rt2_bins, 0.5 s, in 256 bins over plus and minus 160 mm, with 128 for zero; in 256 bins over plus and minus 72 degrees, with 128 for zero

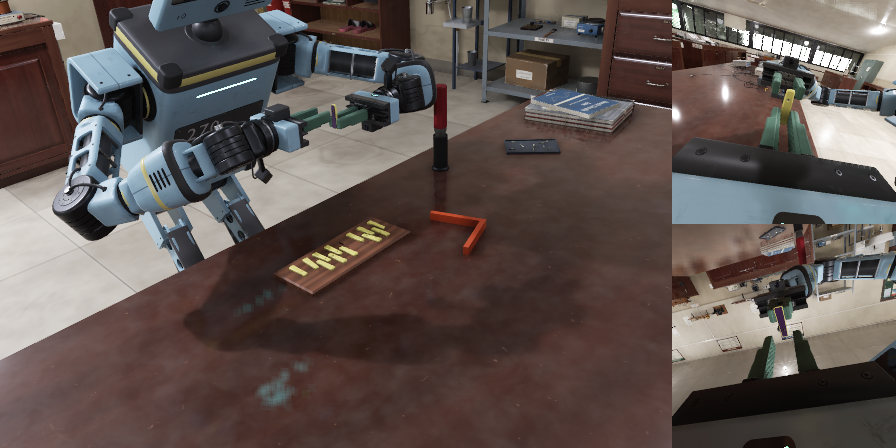R 550 -45 332, 0 100 0, -100 0 0, 26. L 550 6 305, 0 -100 1, -100 0 0, 12. Base. Camera 1441 -793 731, -66 57 -48, 68 72 -8

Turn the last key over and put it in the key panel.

0 128 125 128 128 128 128 194 128 128 128 128 128 128 255 128 128 128
